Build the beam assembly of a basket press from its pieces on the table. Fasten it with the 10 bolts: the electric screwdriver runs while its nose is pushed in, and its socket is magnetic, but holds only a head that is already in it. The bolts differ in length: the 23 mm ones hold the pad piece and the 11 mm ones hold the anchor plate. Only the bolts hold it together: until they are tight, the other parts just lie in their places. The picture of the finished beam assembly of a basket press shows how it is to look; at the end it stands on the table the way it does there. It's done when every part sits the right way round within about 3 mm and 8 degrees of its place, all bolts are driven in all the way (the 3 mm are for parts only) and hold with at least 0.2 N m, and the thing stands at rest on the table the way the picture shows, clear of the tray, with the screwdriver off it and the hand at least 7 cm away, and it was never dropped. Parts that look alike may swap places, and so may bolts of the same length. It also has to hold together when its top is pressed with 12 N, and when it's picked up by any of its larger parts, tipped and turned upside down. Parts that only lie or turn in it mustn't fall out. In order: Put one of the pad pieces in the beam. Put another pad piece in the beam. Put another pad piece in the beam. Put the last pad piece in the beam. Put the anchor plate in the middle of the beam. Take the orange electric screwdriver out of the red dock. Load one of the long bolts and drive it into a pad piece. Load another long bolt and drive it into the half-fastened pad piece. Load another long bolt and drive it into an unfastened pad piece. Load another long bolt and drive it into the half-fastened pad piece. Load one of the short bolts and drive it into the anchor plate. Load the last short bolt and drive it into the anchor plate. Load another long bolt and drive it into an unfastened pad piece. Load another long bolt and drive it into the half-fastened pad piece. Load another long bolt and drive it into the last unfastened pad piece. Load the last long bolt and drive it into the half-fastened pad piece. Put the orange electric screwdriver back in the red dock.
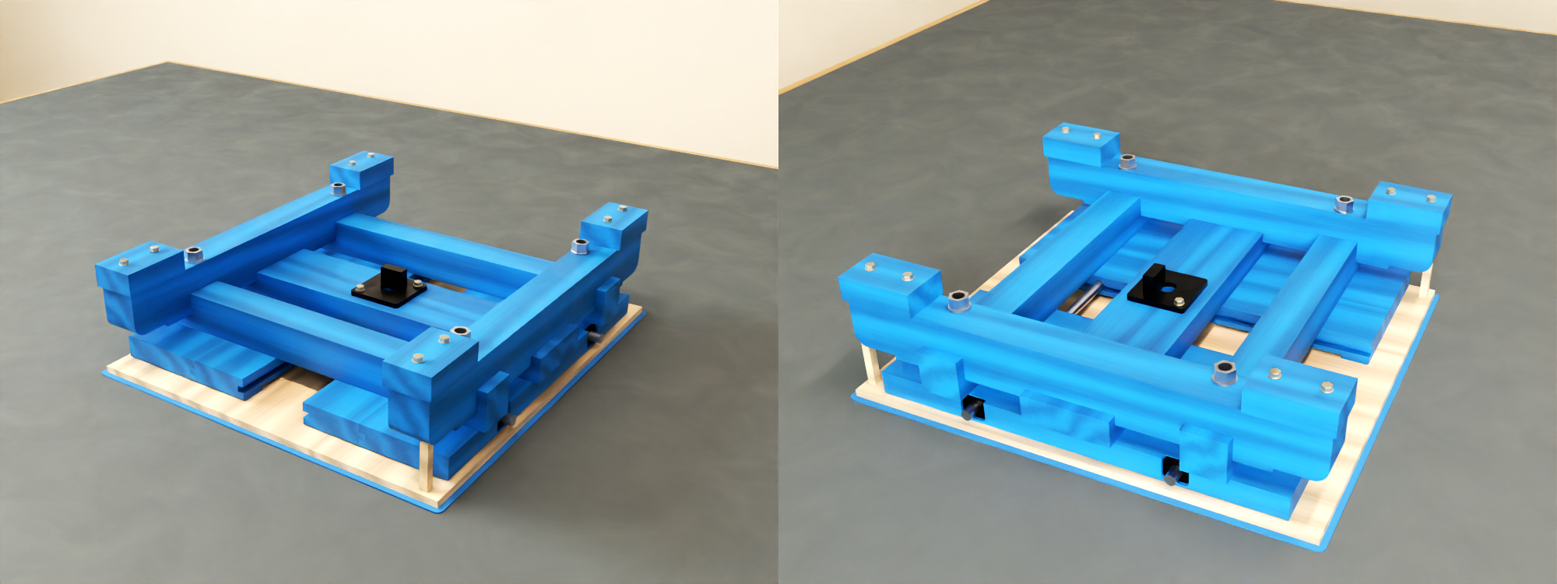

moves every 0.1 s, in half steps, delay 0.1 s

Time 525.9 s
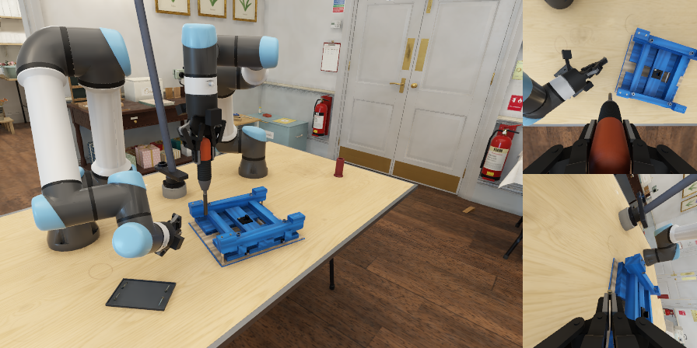C523 R442643462514544589551420532005 L466576447500600500568499573036

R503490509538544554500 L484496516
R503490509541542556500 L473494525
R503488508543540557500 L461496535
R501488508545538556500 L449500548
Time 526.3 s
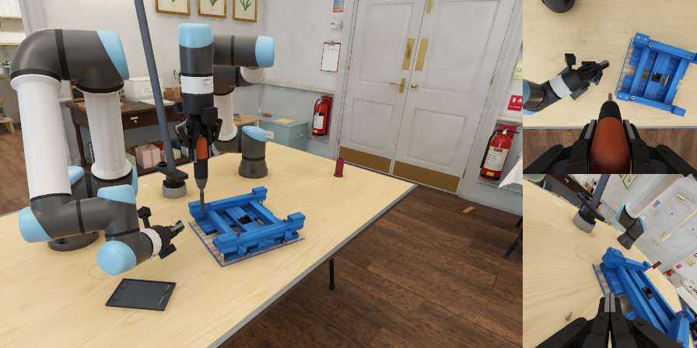C523 R443640464528526592584447489000 L461576451500600500568500573036

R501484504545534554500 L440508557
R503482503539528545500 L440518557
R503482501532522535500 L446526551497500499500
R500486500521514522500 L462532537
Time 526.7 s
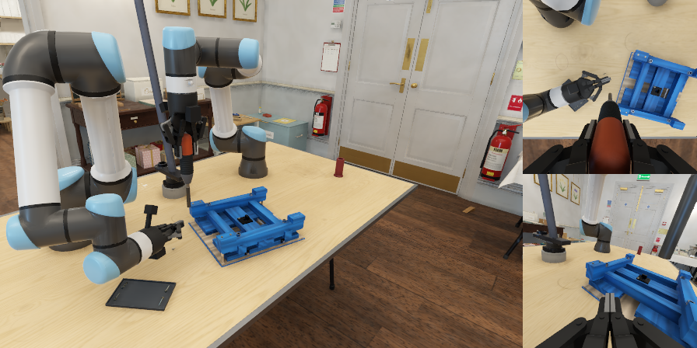C523 R443637465543512590590489458000 L449579462501600500568499573036

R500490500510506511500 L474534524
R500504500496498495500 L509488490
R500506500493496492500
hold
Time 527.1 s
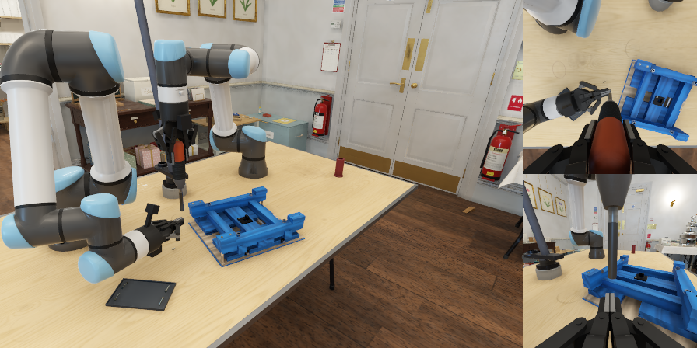C523 R443636465545510589589496455000 L447581464501600499568500573036

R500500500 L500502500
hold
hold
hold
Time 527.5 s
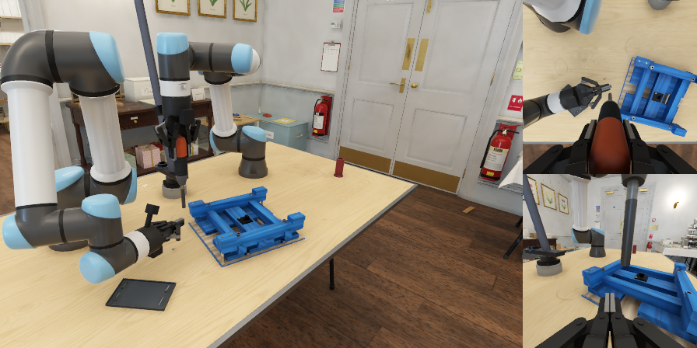C523 R443636465545511589589495455000 L447581464501600499568500573036

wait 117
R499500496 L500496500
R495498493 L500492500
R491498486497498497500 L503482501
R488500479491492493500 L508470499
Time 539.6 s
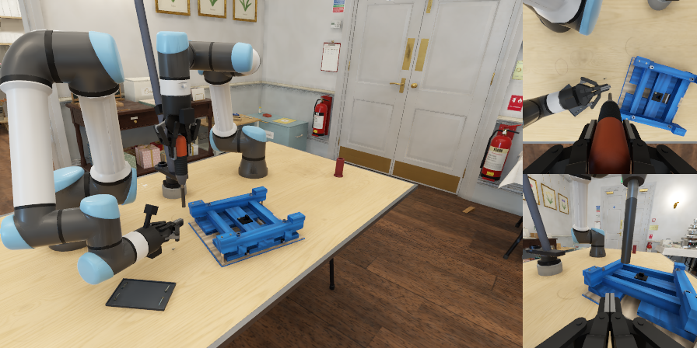C523 R442636464545511589590494456000 L447579464501600499568500573036

R486500477484484484514 L524460496
R485502482474476473510 L544458493
R488506491464468464500 L564462488
R492510501457460458500 L581472484
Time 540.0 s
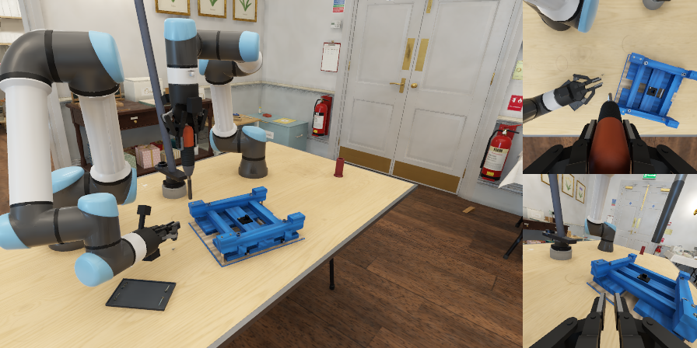C523 R439637460533521592592470474010 L456571463501600499568500573036

R492510507456456454500 L595484479
R495512510458452453500 L603494479503500501500
R495512510461452455500 L603500480
R496512512462450454500 L605504480
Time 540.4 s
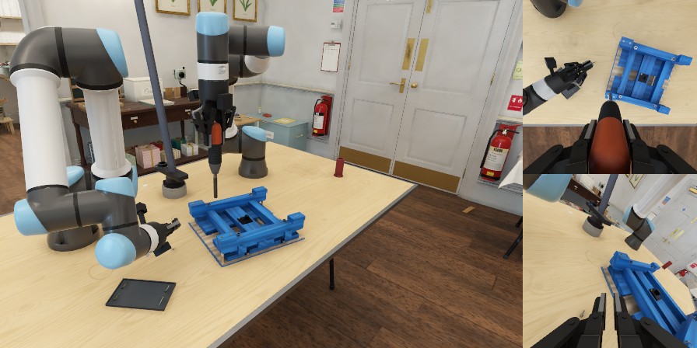C523 R438639462512542590576438519010 L478570459500600500568500573036

R497510510463448456500 L599508480
R499510509465446455500 L601510479
R499510509465444455500 L602512481
R498512511466444459500 L600514482500500500500
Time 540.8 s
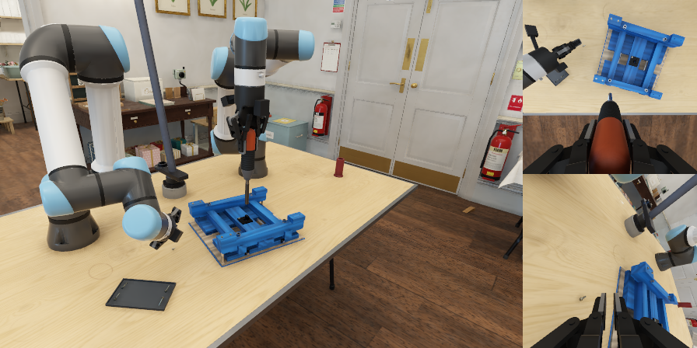C523 R437642464495562578535428560010 L500572455500600500568500573036

R497512510469442460500 L590516483
R499512509469440460500 L576514486
R499510509470438462500 L554508490
R499510509470436462500 L534504494
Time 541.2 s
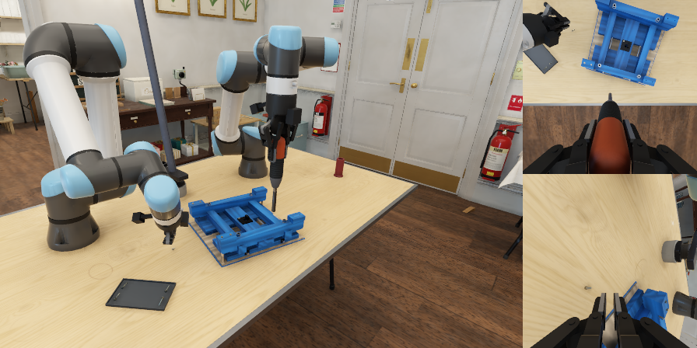C523 R437644466486581557482441579010 L516575452500600500568500573036

R500510506470436464500 L516504497
R500512506469436466500
R501512508470434468500
R501512508468434471500 L500496500
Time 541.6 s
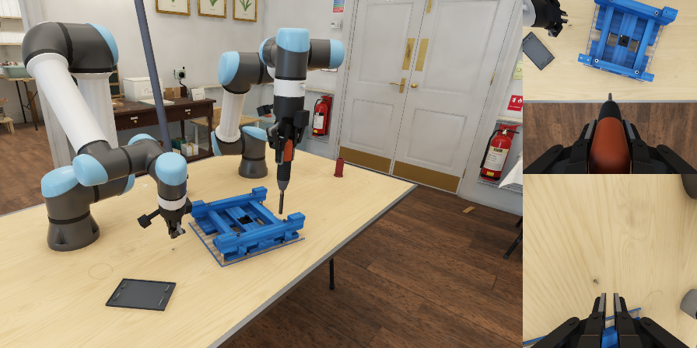C523 R437647467487594531432468566010 L518576451500600500568500573036

R499514504470438475500
R501516504470438475500
R501516504474446480500
R501516502479458484500
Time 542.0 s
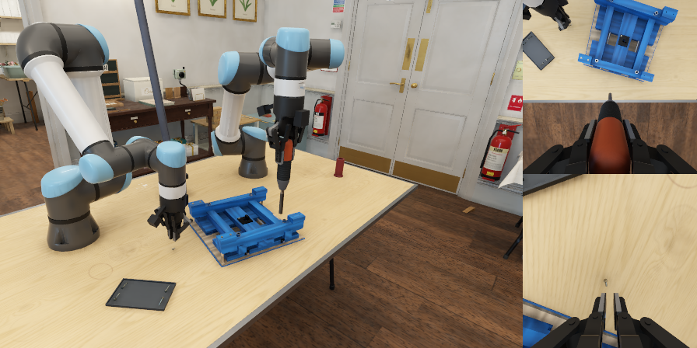C523 R437650468495600507406493533010 L518576451500600500568500573036

R500516500486474490500
R500514500492488494500
R500508500
hold
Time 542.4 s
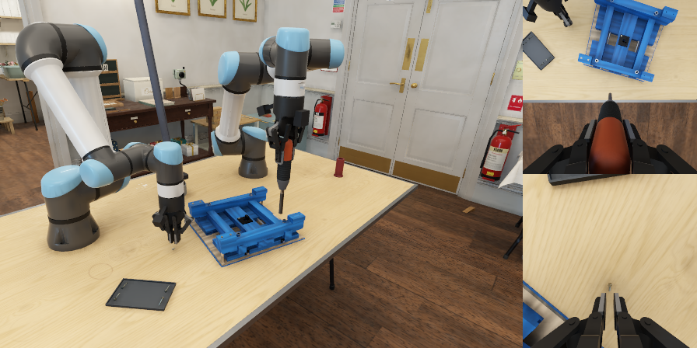C523 R437653468500600499402500521010 L518576451500600500568500573036

hold
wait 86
R500504500
R501510502500502500500
R501512502
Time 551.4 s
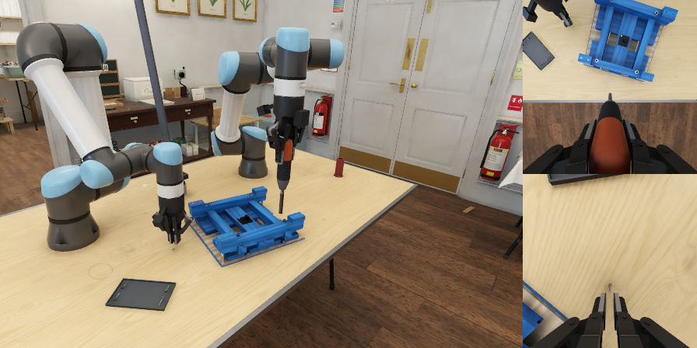C523 R438654468500600499402500521010 L518576451500600500568500573036

R501512502501502502500
R500510500
R500510500500504500500
R500510500
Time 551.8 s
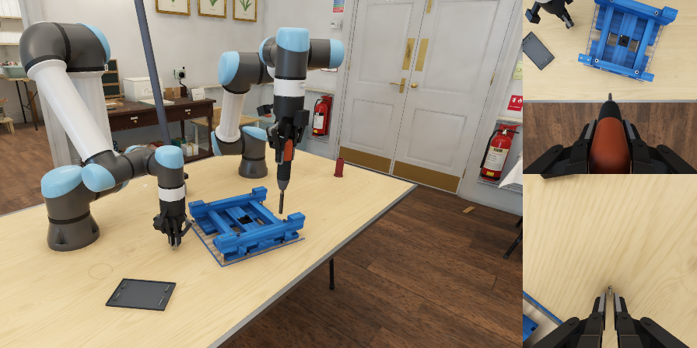C523 R438656468499600500403499523010 L518576451500600500568500573036

R500508500
R500504500
hold
hold
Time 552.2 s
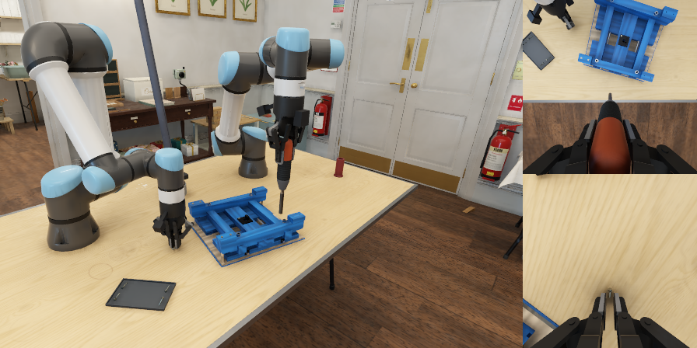C523 R438658468499600500403499524010 L518576451500600500568500573036

R500500500500500500503
R500500500500500500503
R500500500500500500494
hold
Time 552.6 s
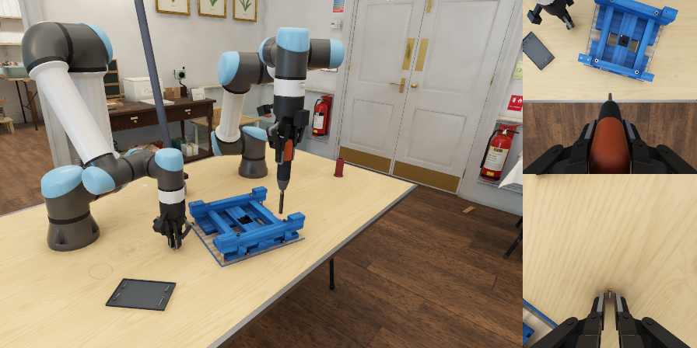C523 R438658468499600500403499524006 L518576451500600500568500573036

hold
hold
hold
R499500498
R499500496
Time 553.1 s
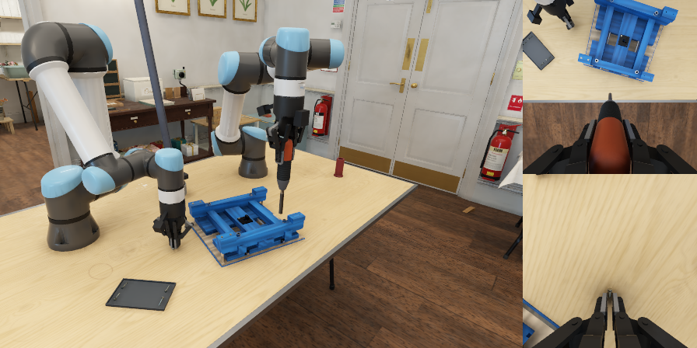C523 R437658468499600500403499524006 L518576451500600500568500573036

R499504496
R499510498
R500510500
R500500500
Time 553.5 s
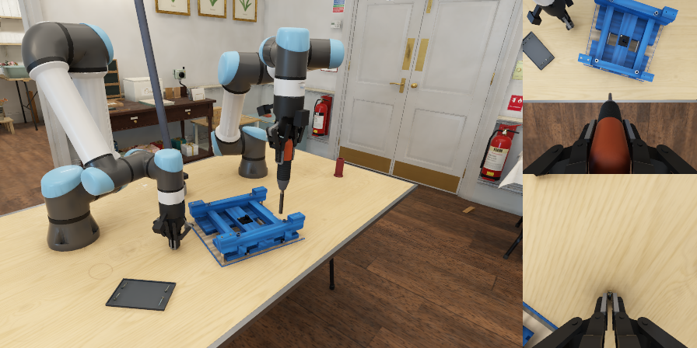C523 R437658468500600500403500524005 L518576451500600500568500573036

hold
hold
hold
hold
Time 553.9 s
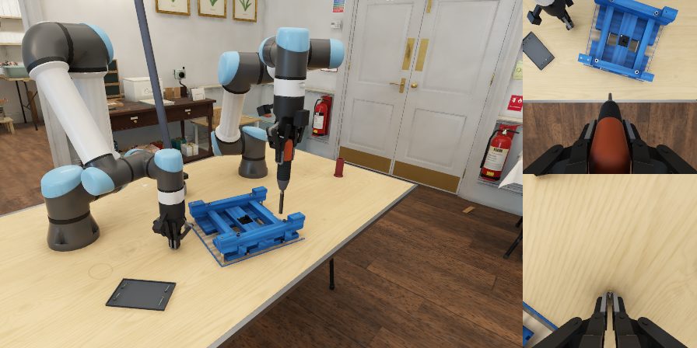C523 R437658468499600500403499524006 L518576451500600500568500573036

hold
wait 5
R500502500500500500494
hold
hold
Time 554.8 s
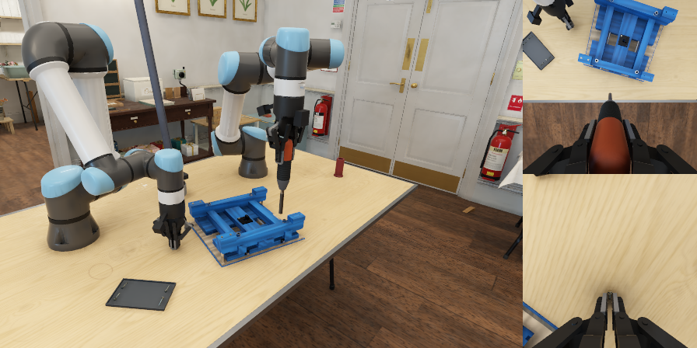C523 R437658468499600500403499524002 L518576451500600500568500573036

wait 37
R500500500
R500494500
R500488500501504502500
R500480500506514504500
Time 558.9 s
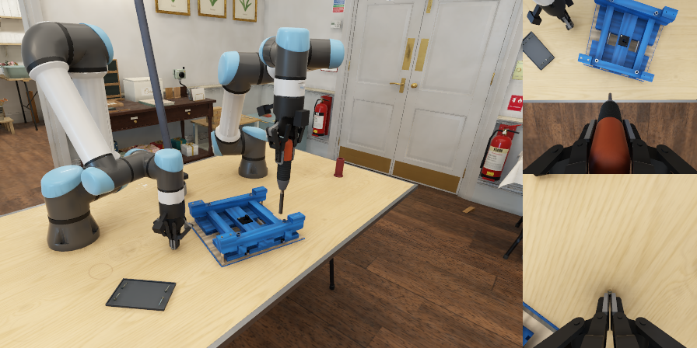C523 R437657468499600500403499524002 L518576451500600500568500573036

R500478500514526510500
R500478500522540514500 L496498501
R503480501526552519500 L488496502
R503482501530560524500 L478494504
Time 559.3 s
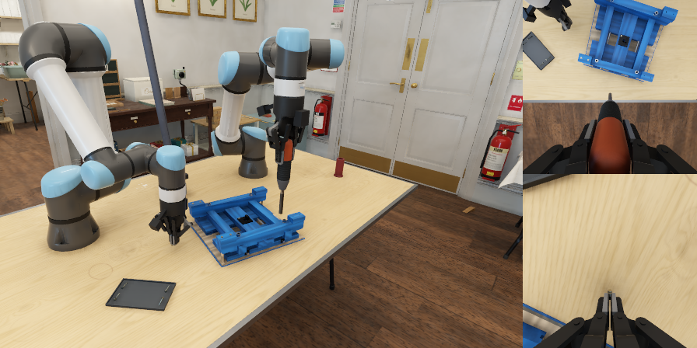C523 R437653468493599512412488546002 L518576451500600500568500573036

R503486501531564527500 L467494508
R502486499532566529500 L447492512
R504488499532564529500 L431490516
R504488499530564532500 L417488519
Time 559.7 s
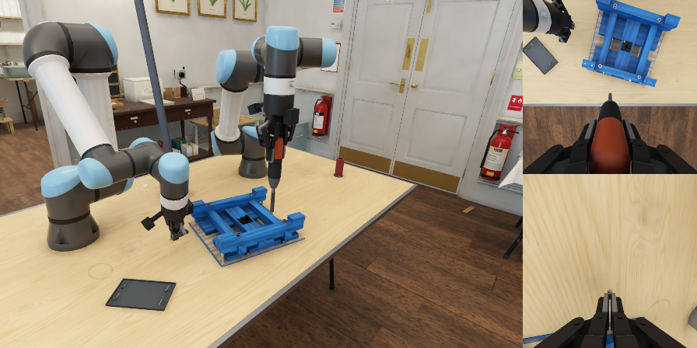C523 R438649468486591538447460575002 L508575453500600500568500573036

R504488499530562536500 L410488521
R505488496530560536500 L404488521
R505490496532562537500 L401490520
R505490496531560540500 L400496523500500500500
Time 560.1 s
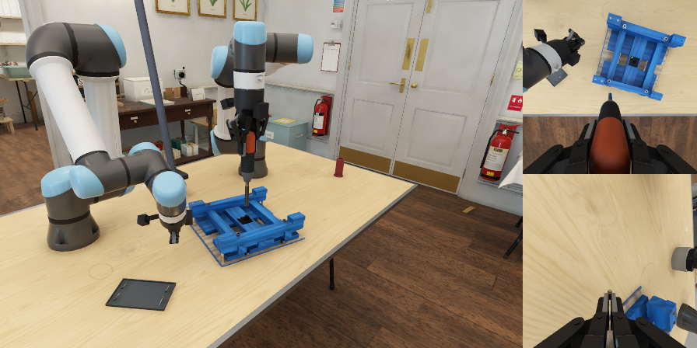C523 R439646467488577563499436577002 L488573457500600500568500573036

R506488498531558540500 L400498525
R508488497532556542500 L398498523
R507488495534554543500 L402504522
R505488496535552545500 L404512521
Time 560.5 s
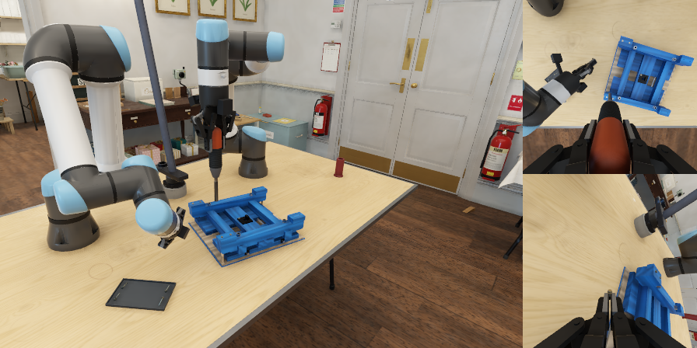C523 R440644467498558582549429551002 L466573462501600500568500573036

R505488496535552545500 L409522519
R506488498537550544500 L423534517
R505488496539548545500 L441540514498500501500
R507488495542546547500 L464544511
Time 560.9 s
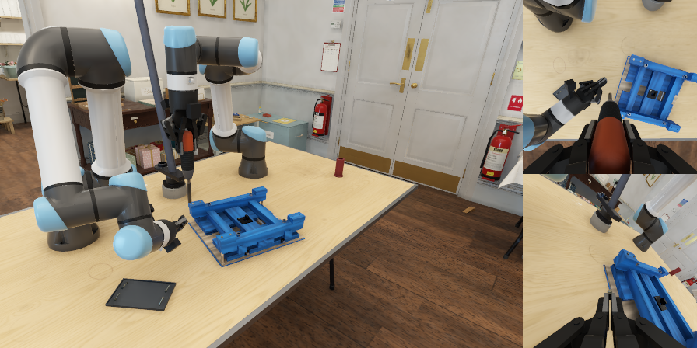C523 R442641466516537592583445507002 L448579466501600500568499573036

R507486495542544547500 L480536505
R506484498543542544500 L494524502
R503484497539536539500 L498512501
R501484497532526529500
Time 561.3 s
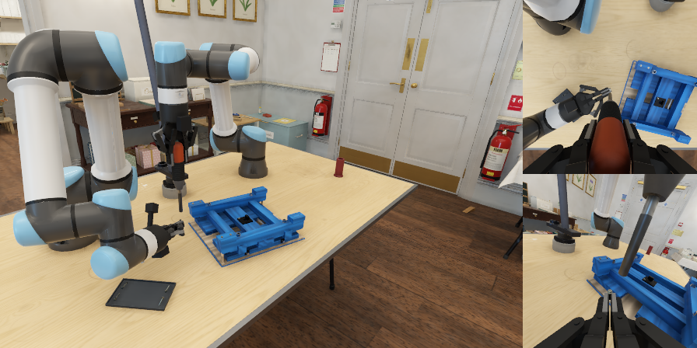C523 R443638466537517591592482466002 L444587467501600499568500573036

R502486499522518520500
R502488499513510512500
R500492500
R500496500
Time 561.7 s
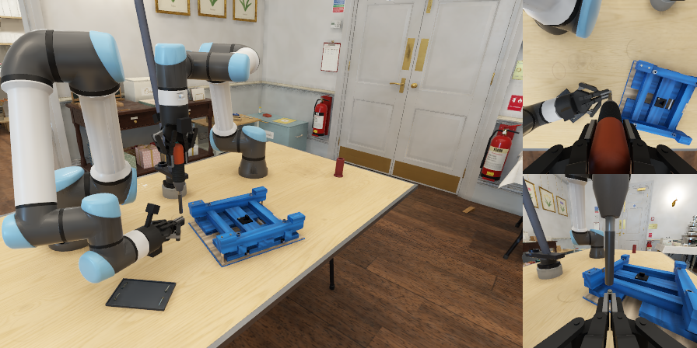C523 R443635465546510588589500454002 L444587467501600499568500573036

R500498500500500500500
hold
hold
hold
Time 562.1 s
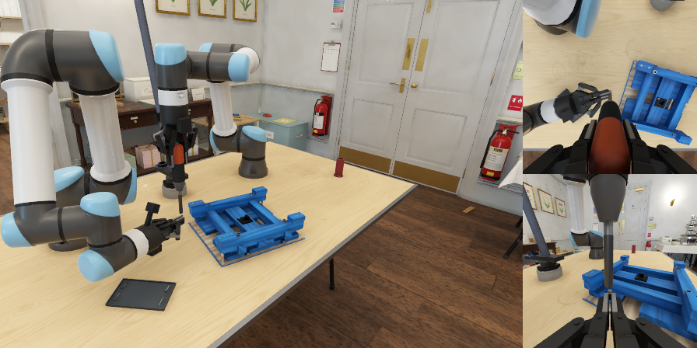C523 R443634465546510588589500454002 L444587467501600499568500573036

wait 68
L502500499
L503504501
L503504501
hold
hold
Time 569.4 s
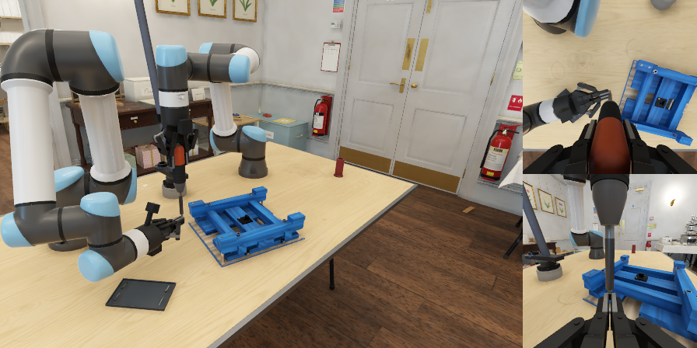C523 R443634465546510588589500454002 L444588467501600499568500573036

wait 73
L500498500
L500502500
L500504500
L500506500
L500506500
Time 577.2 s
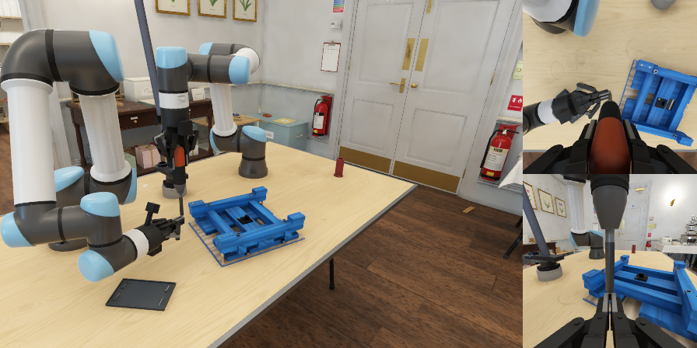C523 R443634465546510588589500454002 L445589467501600499568500573036

L500506500
L499508498
L499512498
hold
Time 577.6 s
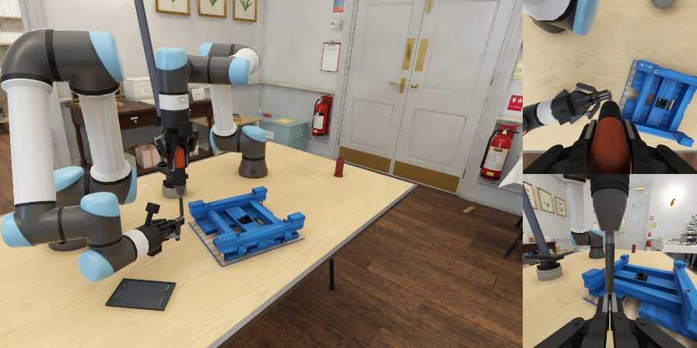C523 R443635465546511588589500454002 L444590467501600500568500573036

L500508500
L500504500
L500498500
L500498500
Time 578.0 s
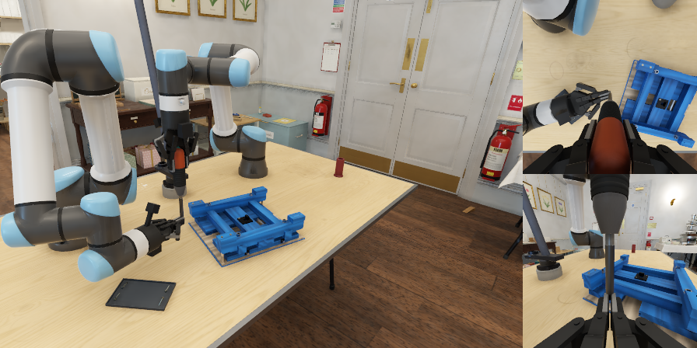C523 R443635465546510588589500454001 L444590467501600499568500573036

L500500500
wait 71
L500498500
L500496500
hold
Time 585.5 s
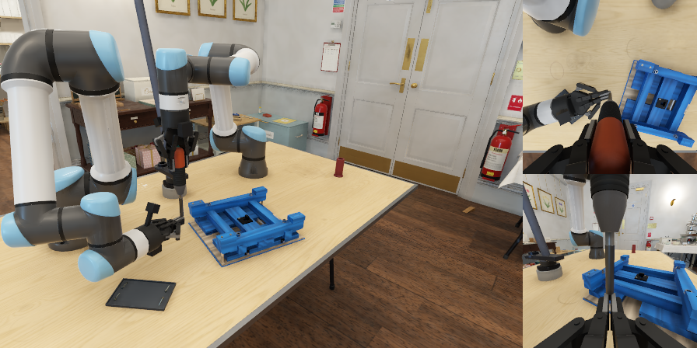C523 R443634465546510588589500454001 L444590467501600499568500573036

R500500500500500500514
R500500500500500500510
hold
hold
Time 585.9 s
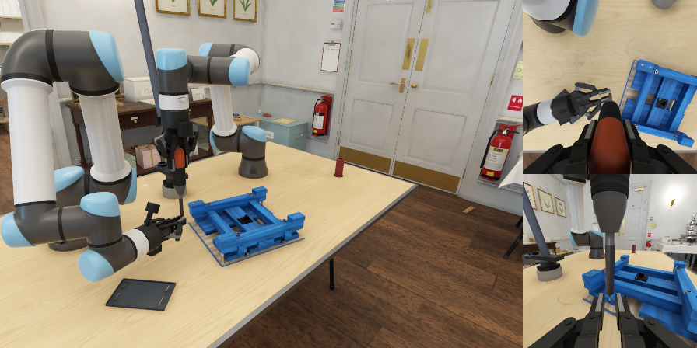C523 R443634465546510588589500454016 L445590467501600499568500573036

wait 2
L500496500
R496500495 L500492500
R493500486496500501500 L500488500
R487498470487498505500 L503478501
R485498457477496508494 L510468505
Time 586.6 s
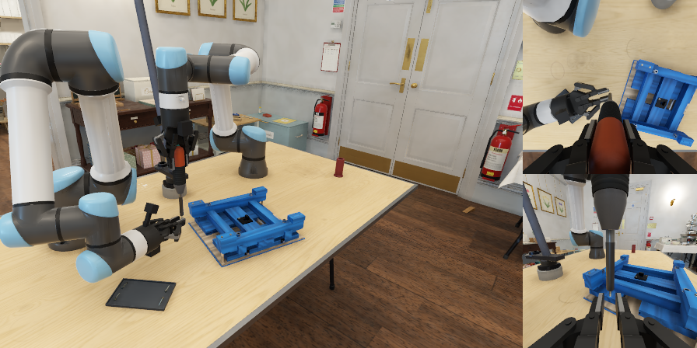C523 R442634463545513588589500454016 L445588467501600499568500573036

R484498442462494511500 L524460513
R484500431450492515500 L539458520
R491502427443490518500 L557466531
R496506423438488522500 L575476537
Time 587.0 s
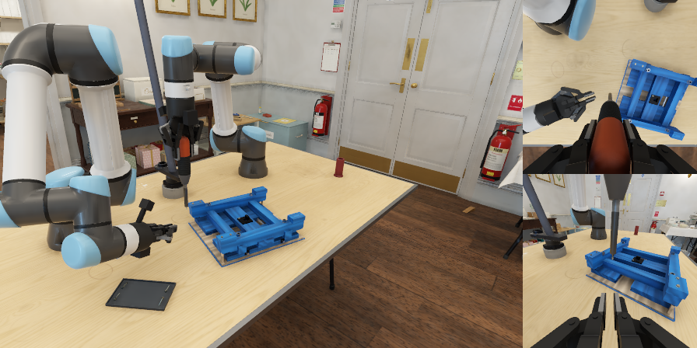C523 R439635450539542582591495459010 L451580471500600499568500573036

R500506422438488522500 L583492543
R504508422437490520500 L588504545
R507512423437490520500 L589514547
R509516423435490521500 L586522546
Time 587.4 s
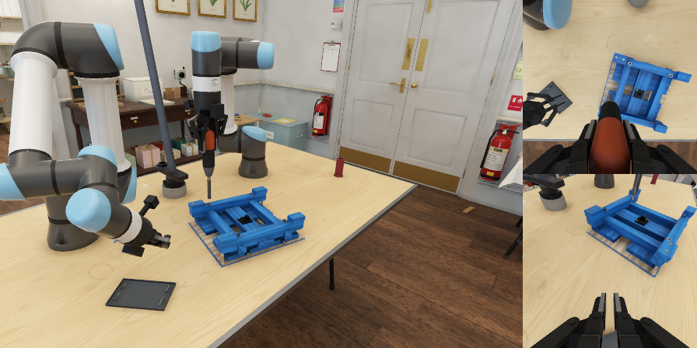C523 R439637432523579556595493470010 L469580480500600499568501573036

R511520424435490521500 L582530545
R513524428437490520500 L580536542501500497500
R510534437437490520500 L575546537
R509542446440490517500 L564554532
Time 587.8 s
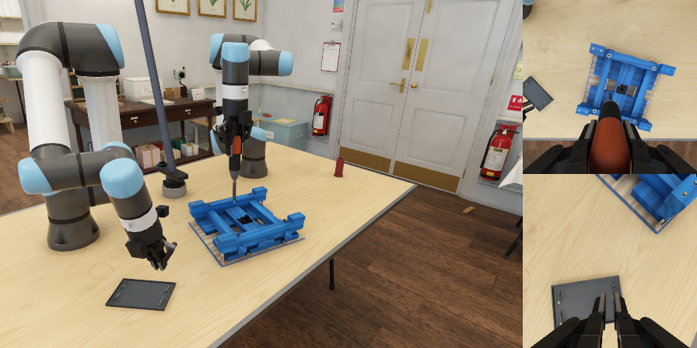C523 R441641416507598516598496480010 L487587490500600499568500573036

R506544462452492513500 L547554524
R505540477464494511500 L531548515
R503530490477496508500 L515540507
R501518497489498504500 L506528504
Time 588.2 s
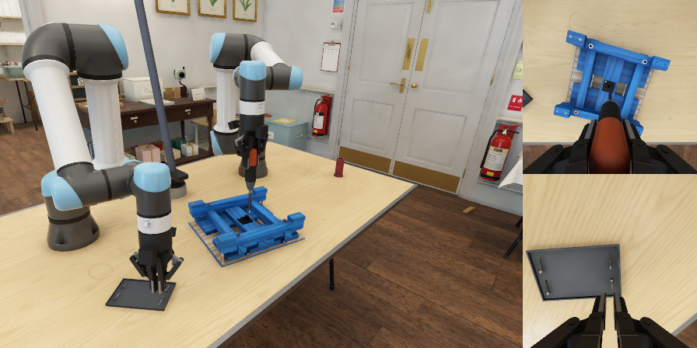C523 R442650409497599486599501486010 L497599495501600499568500573036

L503516501
L500508500
L500502500
hold
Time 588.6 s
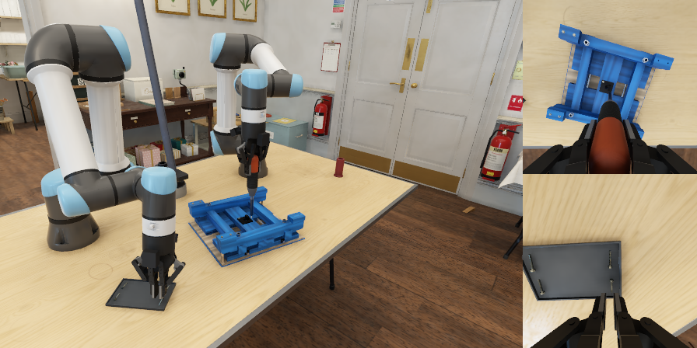C523 R442651408496598482599501487010 L497603495501600499568500573036

hold
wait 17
L499500498
L499502496
L499506496
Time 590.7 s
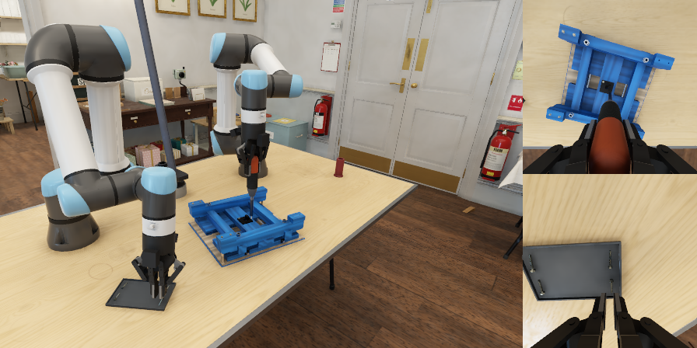C523 R442651408496598482599501487010 L497604495501600499568500573036

L499508498
L500510500
L500510500
L500514500
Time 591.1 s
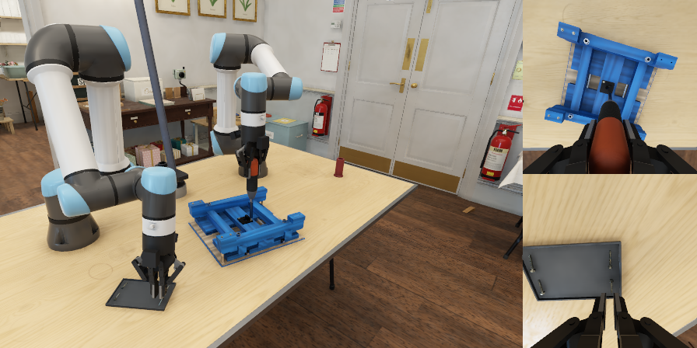C523 R442651408496598482599501487010 L497605494501600499568500573036

R500502500 L500516500
hold
R500500500 L499514503
hold
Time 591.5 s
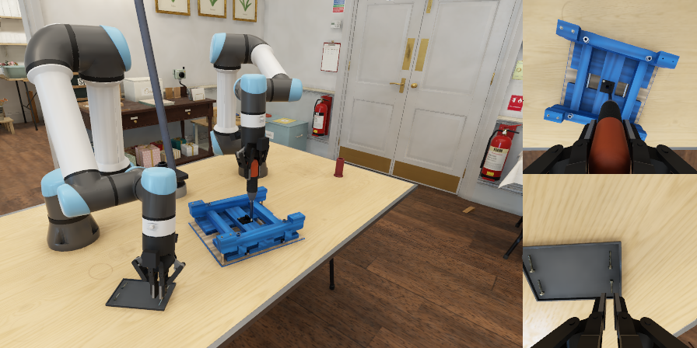C523 R442652408496598482599501487010 L497606494501600499568500573036

L501512502
hold
hold
L501512504
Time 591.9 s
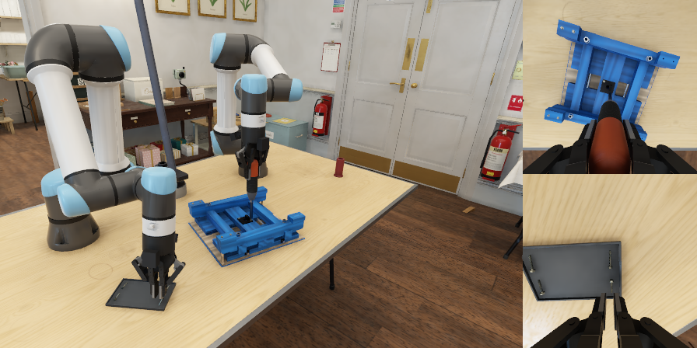C523 R442652408496598482599501487010 L497606494501600499568500573036

L500512506
L498512505
hold
L496512501
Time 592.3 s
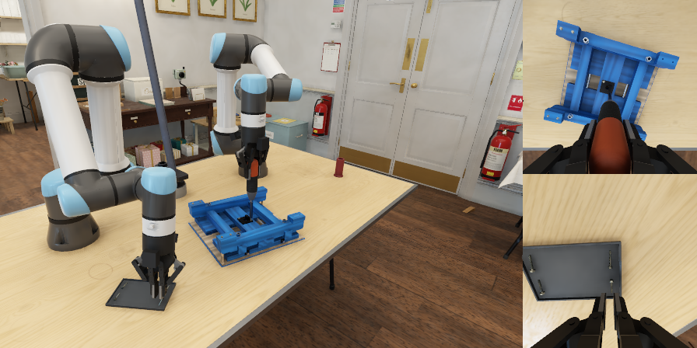C523 R442652408496598482599501487010 L497606494501600498568500573036

L496512501
L499510498
hold
L502512499
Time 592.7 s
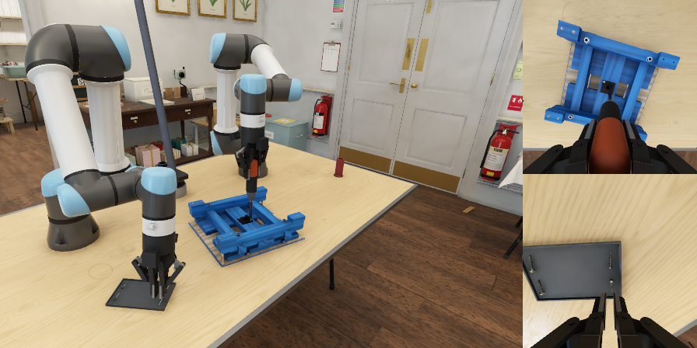C523 R442652408496598482599501487010 L497606494501600499568500573036

L501512502
L501510504
hold
hold
